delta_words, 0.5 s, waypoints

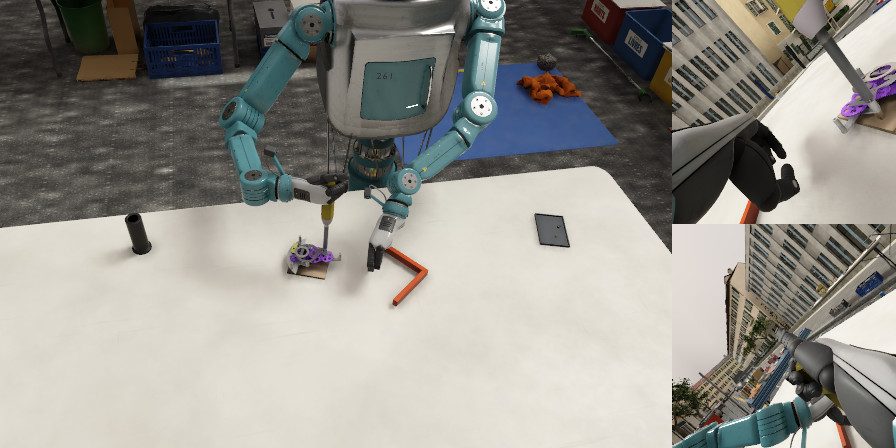R 67 868 981, 85 -8 52, 51 -3 -86, 0, tips 68 94 80, 22 42 72, 5 36 62. L 133 1083 886, -12 94 -32, 31 35 89, 3, tips 17 -34 107, 18 -61 108, 6 -43 74. Base. Camera 1876, 3 72 69, 100 -4 0

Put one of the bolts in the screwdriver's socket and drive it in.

R down 16 tipaway 0t496502500i501501494m500503495 L down 1 close 1t500500500i500501500m500500500 B500499500
